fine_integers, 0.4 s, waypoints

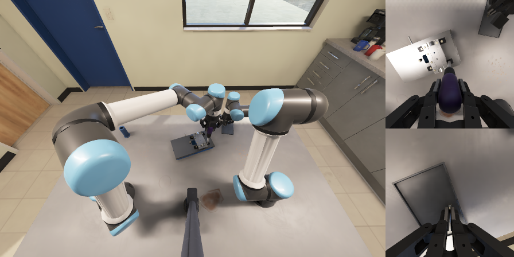R 583 -280 788, 0 0 -100, 50 87 0, 3. L 385 -115 986, 1 -1 -100, 0 -100 1, 34. Camera -86 -1 1616, 60 -1 -80, -1 -100 0
58295,-27951,78842,-8116,-30288,-49,294,38495,-11477,98620,31352,-44,226,3408

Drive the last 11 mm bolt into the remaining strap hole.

58303,-28006,79835,-8697,-28895,-1519,0,38397,-11481,99025,31339,-64,182,2458
